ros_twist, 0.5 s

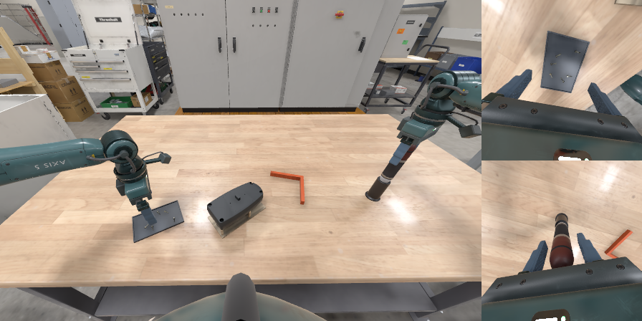R 541 -489 946, -1 0 -100, -50 87 0, 58. L 442 272 843, 0 0 -100, -88 -47 0, 110. Base. Head 0 39. Camera 115 0 1276, 78 0 -63, 0 -100 0

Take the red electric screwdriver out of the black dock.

right_twist: {linear: {x: 0.003, y: 0.000, z: -0.027}, angular: {x: 0.00, y: 0.00, z: 0.00}}
right_gripper: {position: 0.046}
left_twist: {linear: {x: 0.000, y: 0.000, z: 0.000}, angular: {x: 0.00, y: 0.00, z: 0.00}}
left_gripper: {position: 0.110}
cmd_vel: {linear: {x: 0.000, y: 0.000}, angular: {z: 0.000}}
head: {pan: 0.00, tilt: 0.00}
